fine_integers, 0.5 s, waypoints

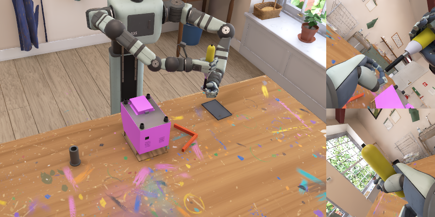R 572 201 388, -28 96 3, 96 28 0, 0, tips 11 48 96, 17 37 103, 4 32 100, -10 37 100. L 586 153 236, 24 -95 21, -97 -24 0, 0, tips 15 -34 90, 16 -45 91, 5 -37 53, -8 -36 47. Base. Camera 1753 -579 1218, -71 32 -63, 37 93 7
57235,20127,38812,-9770,-13029,-10154,0,1147,4782,9640,1741,3745,10287,421,3223,10020,-988,3655,10045,58610,15277,23635,12076,-9393,14975,0,1478,-3425,8974,1577,-4484,9130,542,-3744,5307,-819,-3629,4692,0,0,0

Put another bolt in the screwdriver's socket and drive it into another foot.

57141,20047,38585,-9800,-13077,-10138,40,1660,6358,8662,1558,2217,9459,463,3158,9960,-906,3496,9999,58590,15277,23651,12075,-9396,14977,39,1516,-4004,8686,1699,-3999,8847,537,-3746,5364,-817,-3632,4684,2,11,-3
